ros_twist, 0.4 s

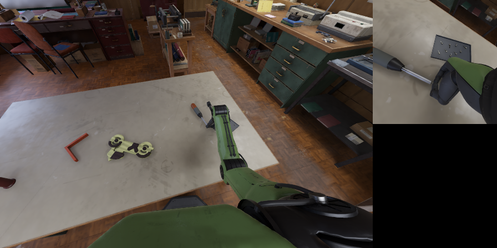R 575 -193 773, 1 50 -86, 32 -82 -48, 0, tips 19 41 106, 19 53 108, 6 45 64, -10 42 57. Base. Head -5 54. Camera 123 -6 1458, 59 -5 -81, -9 -100 0

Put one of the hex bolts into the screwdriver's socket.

twist: {linear: {x: -0.002, y: 0.000, z: 0.000}, angular: {x: 0.00, y: 0.01, z: -0.02}}
gripper: {position: 0.000}
thumb: {thumb_x: 0.000, thumb_y: 0.000, thumb_z: 0.000}
index: {index_x: 0.000, index_y: 0.000, index_z: 0.000}
middle: {middle_x: 0.000, middle_y: 0.000, middle_z: 0.000}
ring: {ring_x: 0.000, ring_y: 0.000, ring_z: 0.000}
cmd_vel: {linear: {x: 0.000, y: 0.000}, angular: {z: 0.000}}
head: {pan: 0.00, tilt: 0.00}
